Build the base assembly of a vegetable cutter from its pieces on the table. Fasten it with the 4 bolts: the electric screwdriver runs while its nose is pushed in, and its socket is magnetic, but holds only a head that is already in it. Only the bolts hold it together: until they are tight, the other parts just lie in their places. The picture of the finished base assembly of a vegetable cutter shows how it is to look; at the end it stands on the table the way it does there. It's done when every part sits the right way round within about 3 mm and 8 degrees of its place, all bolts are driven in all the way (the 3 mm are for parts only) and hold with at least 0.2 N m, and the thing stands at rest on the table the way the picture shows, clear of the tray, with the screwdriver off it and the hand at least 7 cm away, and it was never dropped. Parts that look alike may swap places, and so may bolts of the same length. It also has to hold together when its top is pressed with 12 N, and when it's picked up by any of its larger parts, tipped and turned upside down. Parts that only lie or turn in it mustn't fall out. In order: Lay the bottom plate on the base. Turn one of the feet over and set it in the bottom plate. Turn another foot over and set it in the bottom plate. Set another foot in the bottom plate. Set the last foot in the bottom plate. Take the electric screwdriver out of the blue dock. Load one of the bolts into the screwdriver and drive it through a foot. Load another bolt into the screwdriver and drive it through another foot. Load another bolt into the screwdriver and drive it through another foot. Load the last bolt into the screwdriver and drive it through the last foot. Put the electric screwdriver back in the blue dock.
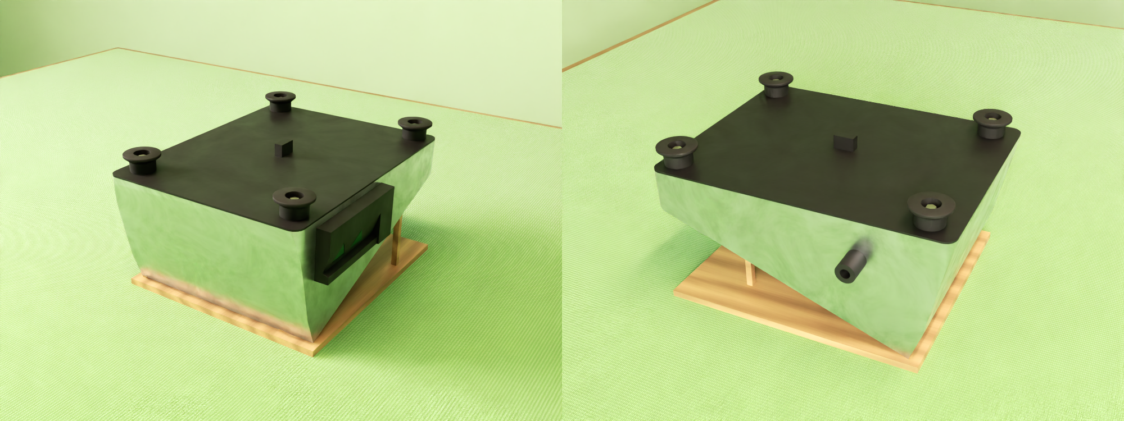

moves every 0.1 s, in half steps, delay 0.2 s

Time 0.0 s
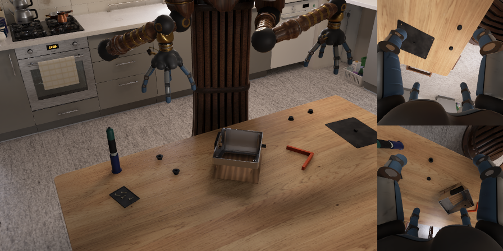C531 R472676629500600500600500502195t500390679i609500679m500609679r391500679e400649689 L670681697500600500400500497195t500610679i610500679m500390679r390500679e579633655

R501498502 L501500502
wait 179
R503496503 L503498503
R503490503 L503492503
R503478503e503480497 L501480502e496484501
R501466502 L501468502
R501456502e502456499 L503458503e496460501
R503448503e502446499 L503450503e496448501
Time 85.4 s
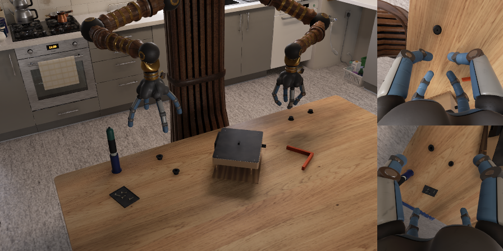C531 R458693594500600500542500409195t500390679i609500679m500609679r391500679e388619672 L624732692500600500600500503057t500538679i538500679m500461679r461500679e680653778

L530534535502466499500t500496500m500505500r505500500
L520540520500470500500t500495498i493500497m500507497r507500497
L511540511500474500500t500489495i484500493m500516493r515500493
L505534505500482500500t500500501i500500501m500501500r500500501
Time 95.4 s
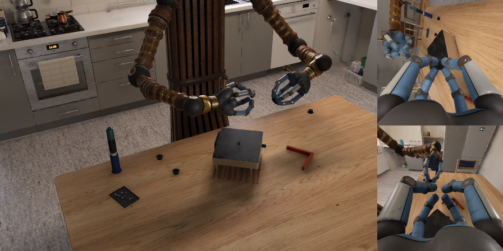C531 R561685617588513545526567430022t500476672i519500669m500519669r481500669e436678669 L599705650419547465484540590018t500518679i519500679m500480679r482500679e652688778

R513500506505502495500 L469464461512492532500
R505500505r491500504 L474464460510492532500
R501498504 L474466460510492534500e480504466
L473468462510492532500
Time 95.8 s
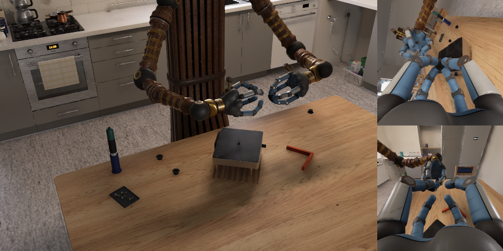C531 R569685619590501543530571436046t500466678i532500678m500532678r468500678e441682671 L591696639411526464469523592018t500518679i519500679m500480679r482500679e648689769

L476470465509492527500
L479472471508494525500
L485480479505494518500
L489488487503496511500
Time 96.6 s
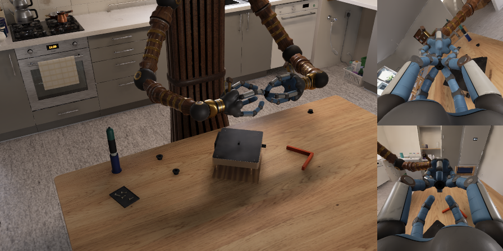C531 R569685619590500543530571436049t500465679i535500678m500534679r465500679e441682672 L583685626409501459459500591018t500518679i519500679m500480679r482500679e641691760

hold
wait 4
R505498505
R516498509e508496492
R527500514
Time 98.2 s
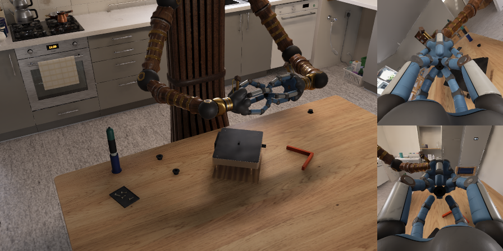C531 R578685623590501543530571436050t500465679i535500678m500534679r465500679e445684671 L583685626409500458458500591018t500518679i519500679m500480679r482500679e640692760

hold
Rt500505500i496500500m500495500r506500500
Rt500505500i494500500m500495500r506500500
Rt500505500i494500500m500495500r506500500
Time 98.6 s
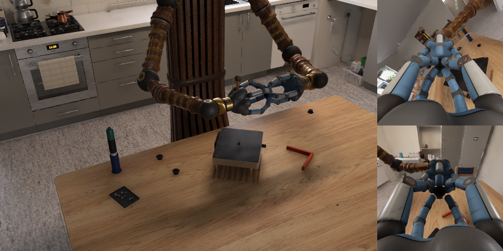C531 R578685623590500543530571436043t500469679i533500679m500531679r469500679e445684671 L583685626409500458458500591018t500518679i519500679m500480679r482500679e640692760

Rt500505500m500495500r506500500
Rt500499500i494500500m500495500r506500500
Rt500499500i494500500m500495500r507500500
Ri499500500m500494500r502500499
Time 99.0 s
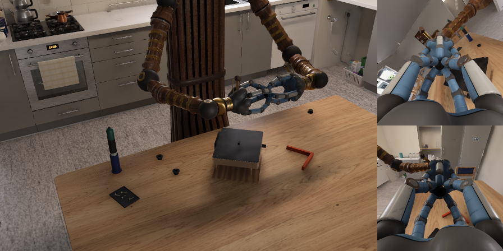C531 R578685623590500543530571436032t500474679i526500679m500525679r475500680e445684671 L583685626409500458458500591018t500518679i519500679m500480679r482500679e640692760

Rt500502499i496500498m500498499r505500498
Rt500505498i492500496m500494497r509501495
Rt500508496i487501494m500490494r514501493
Ri487501494m500489494r514501493
hold
Rm500490495
hold
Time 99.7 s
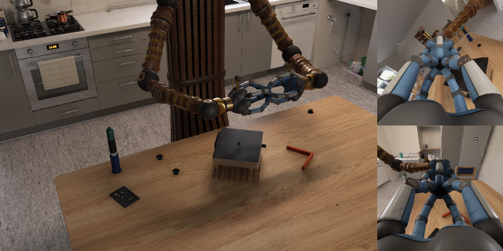C531 R578685623590501543530571436028t500474678i524500680m500522679r477500680e445684671 L583685626409500458458500591018t500518679i520500679m500480679r482500679e640692760

hold
Lr512501493
hold
hold
Lr512501494
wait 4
Li491500495m500509495r511501494
Rm500491495 Lt500497498i496500498m500505498r505501497
Lt500501500i500500501m500499500r499500500
Li501500500
Lt500502500i501500500m500498500r498500500
Lt500502500i502500499m500498500r498500500
Lt500503500i503500500m500497500r497500500
Lt500509500i509500500m500491500r489501500
Lt500510500i509500500m500490500r485501500
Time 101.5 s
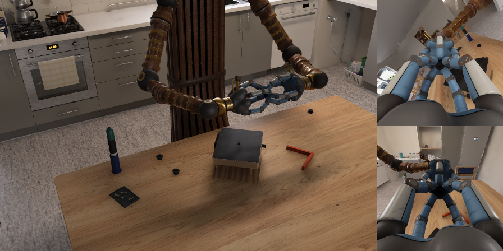C531 R578685623590500543530571436028t500474678i524500679m500522678r477500680e445684671 L583685626409500458458500591022t500520679i521500679m500478679r480499679e640692760

Rm500491496 Lm500493500r489501500
Li504500500r496500500
hold
Ri487501494
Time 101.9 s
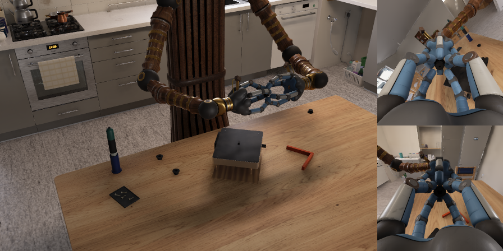C531 R578685623590500543530571436028t500474678i524500679m500522678r477500680e445684671 L583685626409500458458500591040t500530679i529500679m500470679r469500679e640692760

hold
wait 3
L509500506
L525500513
R490498499 L543502524501500496500e517490513
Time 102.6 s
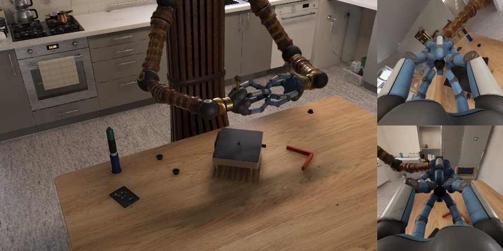C531 R578685623590500543530571436028t500474678i524500679m500522679r477500680e445684671 L583685626409500458458500591043t500531679i532500679m500469679r468500679e640692760

R475498491 L557504534503500495500
R469498483498502508500e483480487 L566512549506500487500
R471502478498502516500 L566524561510502478500
R476504475496502524500 L564528571514502473500e547480550
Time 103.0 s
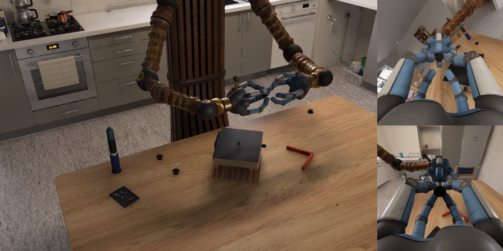C531 R575685622590500543530571436028t500474678i524500679m500522679r477500680e444683672 L592686630410502457457500590043t500531679i532500679m500469679r468500679e643691764

R488510474496504530500 L560532576515502469500
R495512472495504534500 L560534576516502465500
R494514467494504536500 L559534574518502465500e547470548
R493514465494504536500e496428447 L557536573518502465500
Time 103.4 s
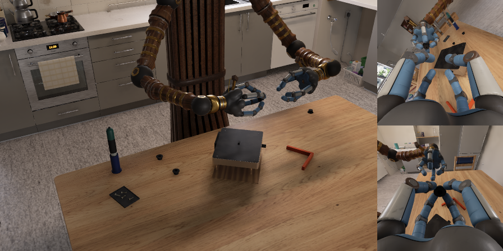C531 R570687616590514541519573434028t500474678i524500679m500522679r477500680e438675666 L604692643411520458457500590043t500531679i532500679m500469679r468500679e651689777

R493514465494504536500 L557536573518502465500
R492514467494506536500 L557536573516502465500
R494514467494506536500 L558536576516502463500e538462543
R493512465494506536500 L558536578518502463500
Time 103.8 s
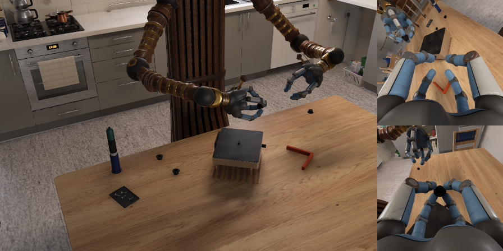C531 R569692607583542537495572431028t500474678i524500679m500522679r477500680e436661656 L619702661422549463457500590043t500531679i532500679m500469679r468500679e658684790

R493510465494506538500 L560536578518502465500
R492510467493506535500e532426459 L558536576518502465500e533462540
R494512467493508535500 L560534578518502465500
R492514467491510535500 L558534578518502465500
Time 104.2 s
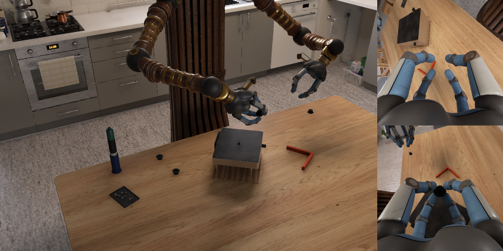C531 R568696600572561533475567430028t500474678i524500679m500522679r477500680e440646647 L631710676435570469457500590043t500531679i532500679m500469679r468500679e664678802

R492512469491510535500r513501494 L553536579518502465500e523462537
R492512469489510534500 L552534574518500465500
R494512469489510534500 L556530569518500465500
R494514469489510532500t500506498 L556532567518502465500
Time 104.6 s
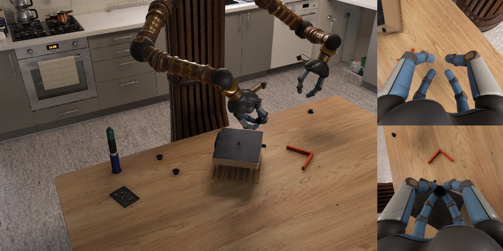C531 R565700591552582524452551428028t500474678i524500679m500522679r477500680e447632640 L646720695458589480458500591043t500531679i532500679m500469679r468500679e669671813

R496516468489510532500e565452480 L556536569518500465500e518466526
R494516467489512534500 L551542565515500467500
R493514465487512534500 L545548562514500471500
R492516467489510532500 L533554546510500478500
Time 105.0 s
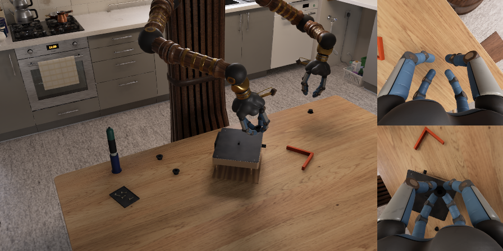C531 R564704583532594513436532430028t500475678i524500679m500522679r477500680e458621636 L659728711482598492457500590043t500531679i532500679m500469679r468500679e672664822

R494520469489510532500 L518558524506500487500
R496530476491508527500 L506552510504500493500
R496542484493504519500 L497536503
R494544492495502511500 L496518501
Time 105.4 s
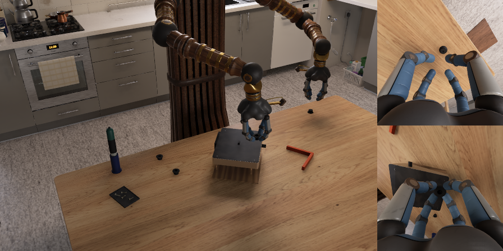C531 R562708575508600504426509434028t500475678i524500679m500522679r477500680e474615634 L668741721498600499457500590043t500531679i532500679m500469679r468500679e671663826

R496536501e526516505
R497520505 L496498501e506494491
Rt500506497
Rm501491496
